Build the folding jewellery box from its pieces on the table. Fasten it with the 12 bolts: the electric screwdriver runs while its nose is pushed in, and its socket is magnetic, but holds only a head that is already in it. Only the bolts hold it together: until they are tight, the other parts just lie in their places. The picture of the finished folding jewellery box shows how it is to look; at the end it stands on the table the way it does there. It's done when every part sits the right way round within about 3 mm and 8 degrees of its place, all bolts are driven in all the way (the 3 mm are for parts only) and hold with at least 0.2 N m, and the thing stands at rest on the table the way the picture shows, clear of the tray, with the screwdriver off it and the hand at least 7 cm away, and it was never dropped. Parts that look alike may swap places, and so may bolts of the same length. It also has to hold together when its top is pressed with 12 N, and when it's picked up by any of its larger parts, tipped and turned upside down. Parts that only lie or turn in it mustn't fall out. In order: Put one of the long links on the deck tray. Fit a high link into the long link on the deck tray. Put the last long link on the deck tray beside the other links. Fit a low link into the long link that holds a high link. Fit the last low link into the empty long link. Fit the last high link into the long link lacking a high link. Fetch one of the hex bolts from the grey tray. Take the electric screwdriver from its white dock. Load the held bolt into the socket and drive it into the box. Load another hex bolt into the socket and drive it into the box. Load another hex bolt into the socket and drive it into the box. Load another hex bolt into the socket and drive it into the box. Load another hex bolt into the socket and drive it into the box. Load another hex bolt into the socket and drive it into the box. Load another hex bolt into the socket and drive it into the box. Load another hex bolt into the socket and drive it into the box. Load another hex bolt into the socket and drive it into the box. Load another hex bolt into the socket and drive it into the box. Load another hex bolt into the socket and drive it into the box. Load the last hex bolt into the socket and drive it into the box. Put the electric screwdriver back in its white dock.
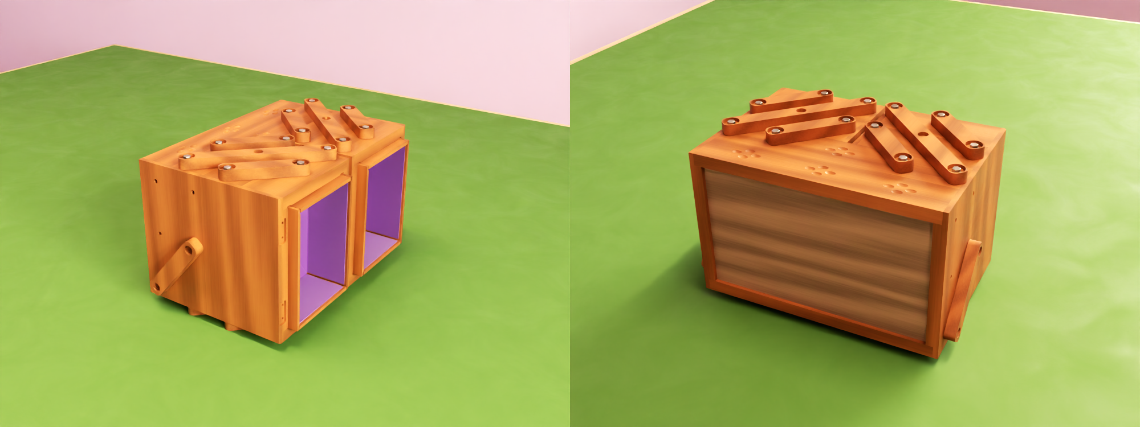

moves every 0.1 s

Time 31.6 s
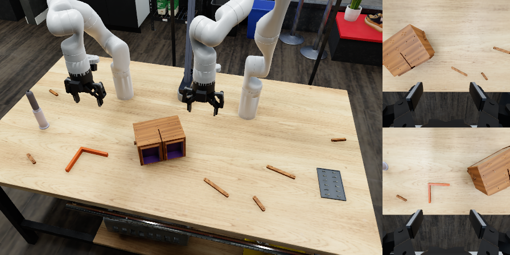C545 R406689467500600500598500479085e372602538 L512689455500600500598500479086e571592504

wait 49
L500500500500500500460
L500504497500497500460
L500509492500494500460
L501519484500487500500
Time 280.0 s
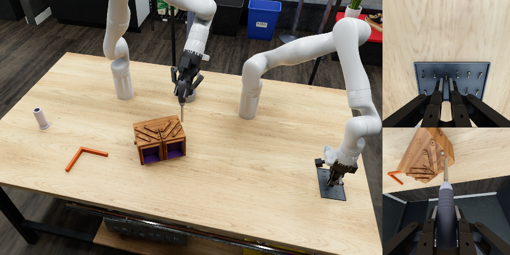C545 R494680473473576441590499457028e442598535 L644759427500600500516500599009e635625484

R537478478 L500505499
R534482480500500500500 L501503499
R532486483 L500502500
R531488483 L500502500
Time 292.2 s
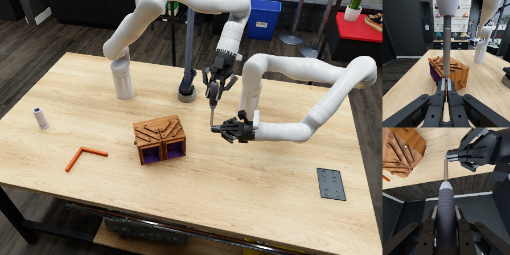C545 R521672459472576441590499457028e467615526 L525714460403515522522499598002e657661480

R503502501
R503502502
R499502503
R497502500
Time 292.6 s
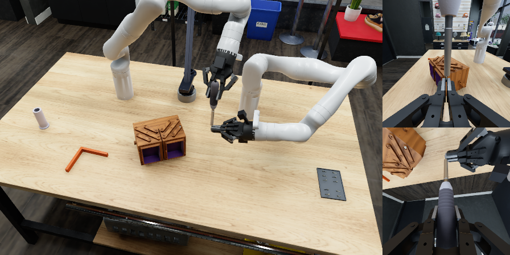C545 R522672460473576441590499457028e468615527 L525714460404515522522499598002e657661480

R499502497
R501502497
R501502502
R500502503 L500499500500500501500
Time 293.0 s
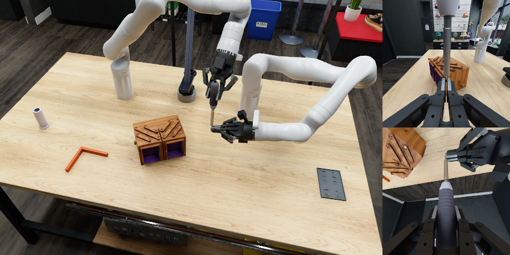C545 R522672460472576441590499457028e468615526 L525714460404515522522499598002e657661480

R499502500
R499503498
R502503499
R503502501
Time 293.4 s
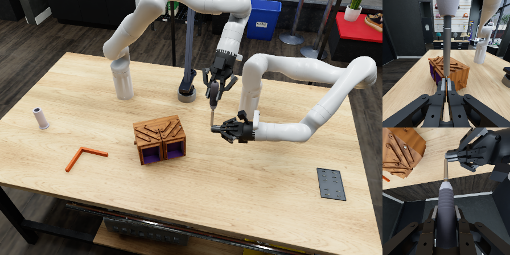C545 R522672459472576441590500457028e468615526 L525715460403515521522499598002e657662480

R501503502
R499505502
R501508500
R503510499
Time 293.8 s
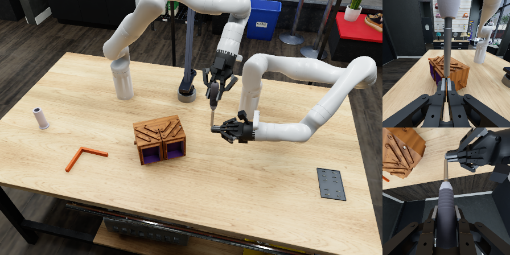C545 R522673459472576441590499457028e468615526 L525715460403515521522499598002e657662480

R503513499
R502511500
R502509501
R502505501
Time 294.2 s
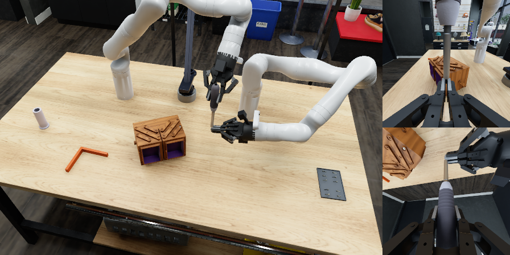C545 R522675459472576441590500457028e469616526 L525715460403515521522499598003e657661480

R501500500
R500498500
R500499501
R500500501
